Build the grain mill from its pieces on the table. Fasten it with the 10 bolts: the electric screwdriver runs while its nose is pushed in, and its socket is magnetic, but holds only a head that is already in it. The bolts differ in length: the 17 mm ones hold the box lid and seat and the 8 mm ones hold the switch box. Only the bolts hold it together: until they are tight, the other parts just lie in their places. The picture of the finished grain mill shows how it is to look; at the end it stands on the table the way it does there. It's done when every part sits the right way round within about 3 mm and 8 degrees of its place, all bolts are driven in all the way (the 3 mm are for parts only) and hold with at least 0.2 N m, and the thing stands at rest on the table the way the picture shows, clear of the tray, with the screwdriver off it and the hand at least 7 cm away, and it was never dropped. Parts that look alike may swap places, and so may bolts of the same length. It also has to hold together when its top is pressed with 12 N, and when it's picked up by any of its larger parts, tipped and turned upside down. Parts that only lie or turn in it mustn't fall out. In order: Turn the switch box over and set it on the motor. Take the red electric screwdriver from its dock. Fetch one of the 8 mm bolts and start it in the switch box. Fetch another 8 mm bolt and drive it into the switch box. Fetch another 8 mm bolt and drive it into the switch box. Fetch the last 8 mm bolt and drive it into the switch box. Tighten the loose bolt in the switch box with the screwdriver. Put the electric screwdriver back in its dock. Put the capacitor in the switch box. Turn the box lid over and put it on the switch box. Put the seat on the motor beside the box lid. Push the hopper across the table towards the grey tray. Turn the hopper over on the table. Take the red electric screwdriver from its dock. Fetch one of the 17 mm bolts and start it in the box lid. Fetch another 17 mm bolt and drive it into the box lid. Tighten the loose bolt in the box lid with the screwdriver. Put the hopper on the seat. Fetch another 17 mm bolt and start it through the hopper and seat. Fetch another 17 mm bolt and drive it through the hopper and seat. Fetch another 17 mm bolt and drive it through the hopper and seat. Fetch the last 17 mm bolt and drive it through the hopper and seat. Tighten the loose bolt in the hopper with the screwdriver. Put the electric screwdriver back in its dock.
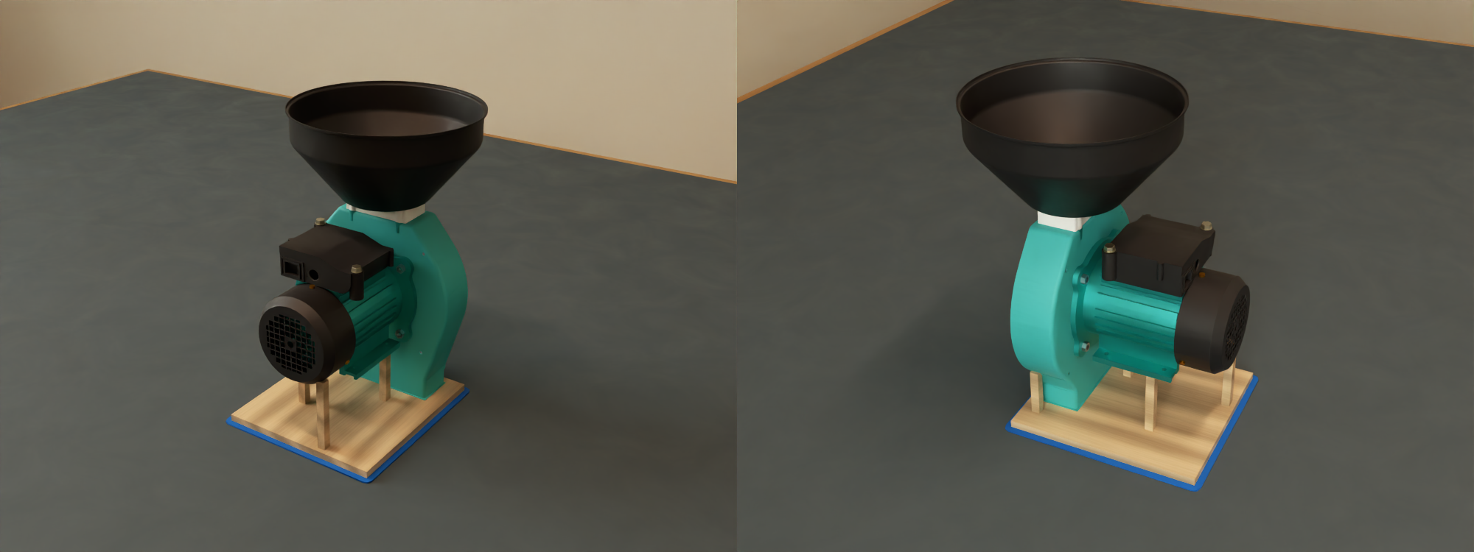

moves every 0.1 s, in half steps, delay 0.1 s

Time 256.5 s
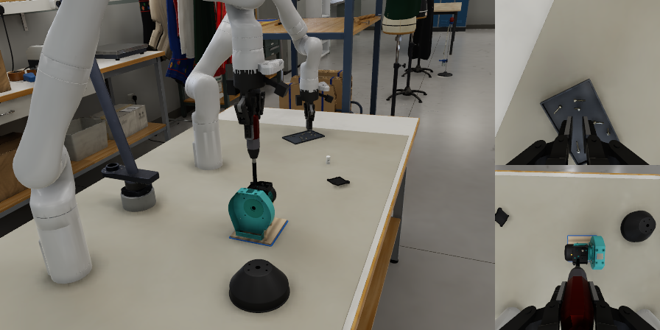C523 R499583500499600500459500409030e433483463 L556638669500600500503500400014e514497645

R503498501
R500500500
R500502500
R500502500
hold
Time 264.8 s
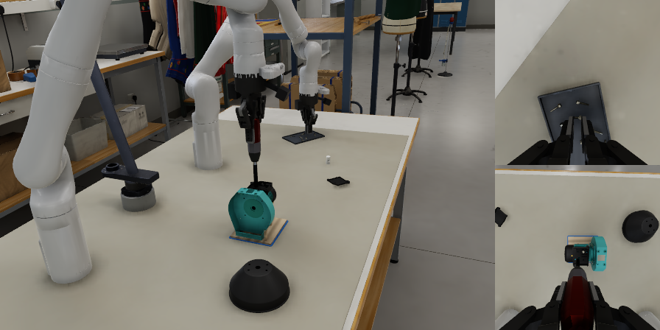C523 R500585500499600500459499409030e434484464 L555642668500600500535500406010e518499643

L498502495501462502500
L498508496501476502500
L499514498
L498516501500496500500
L500512500500498500514
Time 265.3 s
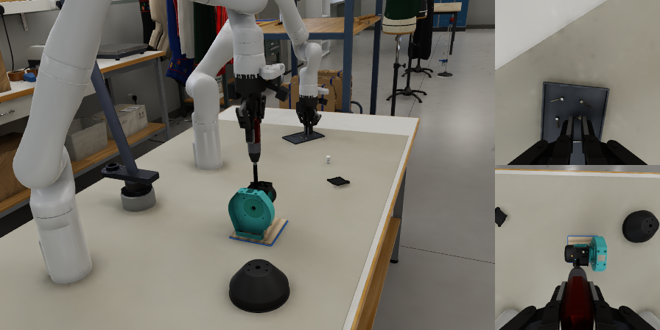C523 R500585500499600500459499409030e434484464 L555643667499600500557500418010e520500641

L500506500500500500504
hold
L500502500
hold
hold
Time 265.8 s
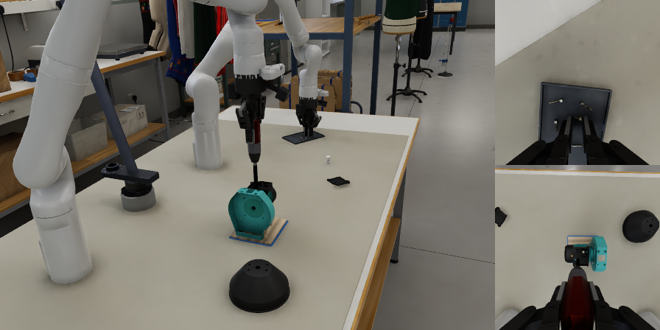C523 R500586500499600500459500409030e434484464 L555645667499600500557500418014e521501641

hold
hold
hold
hold
L500498500
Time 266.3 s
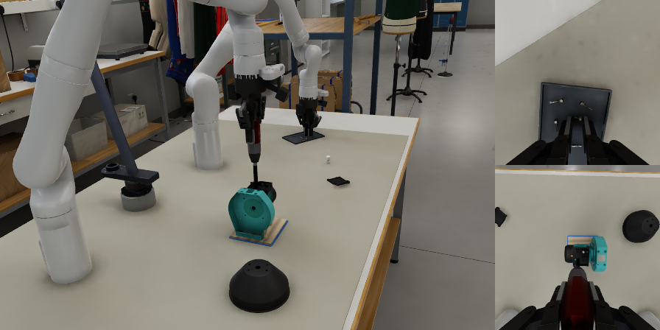C523 R500586500499600500459500409030e434484464 L555645667499600500557500418014e521501641

L501484502
L501468502
L503462501
L499470498500500500500
L500484500
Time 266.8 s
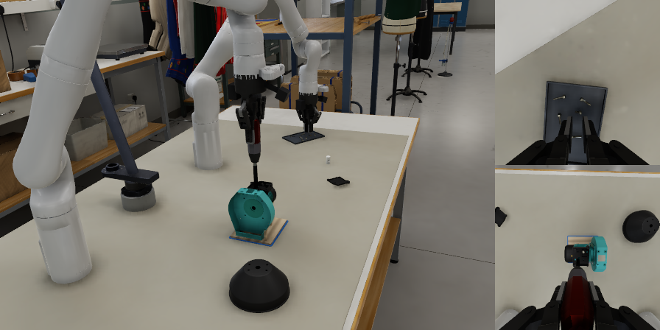C523 R500586500499600500459500409030e434484463 L555640667499600500557500418014e518498639

hold
hold
hold
hold
hold
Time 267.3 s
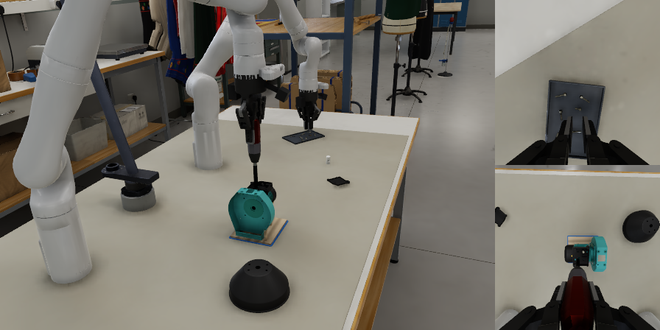C523 R500586500499600500459500409030e434484463 L555638667499600500557500418014e517497639

hold
L500490500500502500500
L499478498500508500500
L501474502500524500500
L499486503500544500495
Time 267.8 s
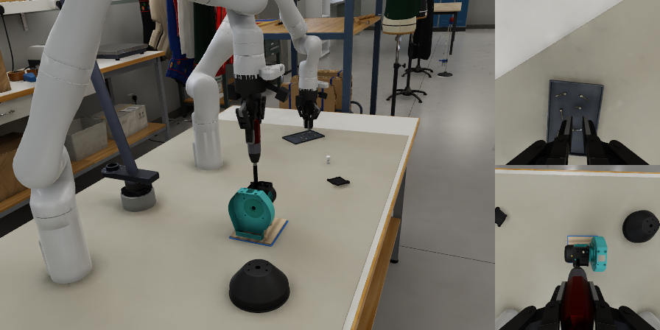C523 R500586500499600500459500409030e434484463 L555635667500600500553500415014e515495638

L499494507500556500500
L500498504500562500500
L501500506500562500500
L502500504500562500500
L500500504500562500500
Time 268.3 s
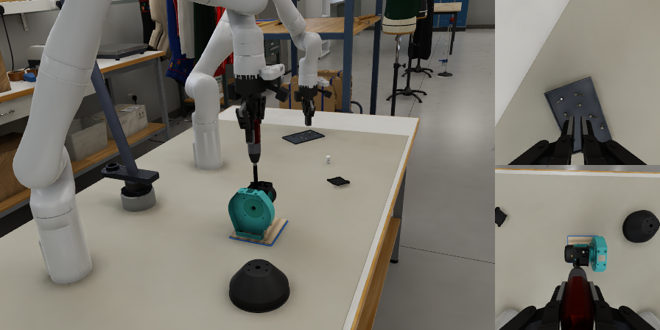C523 R500586500499600500459500409030e434484463 L555633668499600500509500400008e512495643

L501500502498562501500
L499500503498562501500
L500498504499562498500
L501498506499562498500
L500500504500562500500
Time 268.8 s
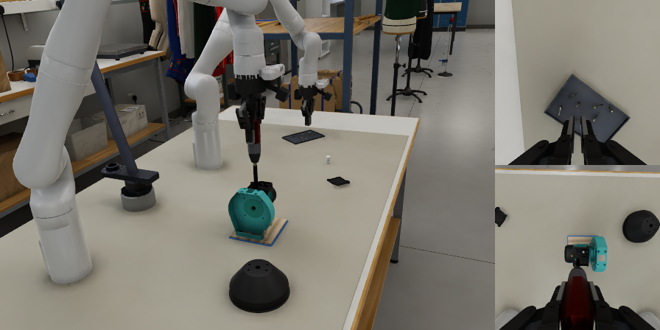C523 R500586500499600500459500409030e434484463 L555633671500600500448500414008e507496651

L501506502500556500500
L499512503500546500500
L499520503500530500500
L500524500500514500500
L500520500
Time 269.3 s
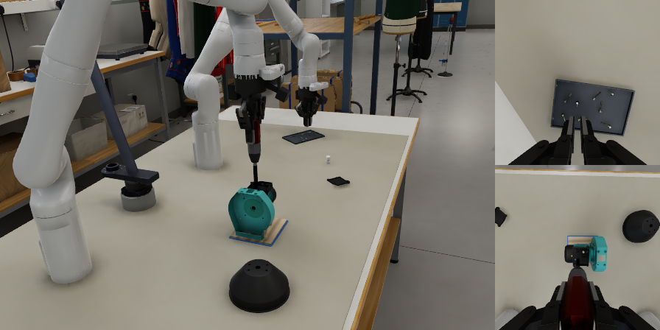C523 R500586500499600500459500409030e434484463 L556636672500600500418500442008e507498656

L500510500
hold
hold
hold
hold
